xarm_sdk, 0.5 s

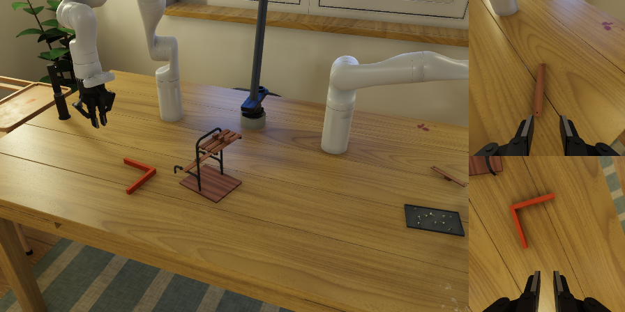R 471 -340 201, 1 0 -100, 91 -42 1, 17. L 158 785 80, -34 -51 -79, -84 55 0, 34. Camera 1344 449 814, -77 -30 -57, -36 93 -1
right.set_servo_cartesian([470.9, -340.1, 201.1, 179.6, -0.3, 65.3])
right.set_gripper_position(169)
left.set_servo_cartesian([158.3, 785.1, 79.6, 180.0, -38.0, -123.3])
left.set_gripper_position(336)

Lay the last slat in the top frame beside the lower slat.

right.set_servo_cartesian([470.7, -340.2, 201.0, 179.7, -0.3, 65.3])
left.set_servo_cartesian([160.3, 780.0, 73.7, 179.9, -37.9, -124.2])
left.set_gripper_position(356)
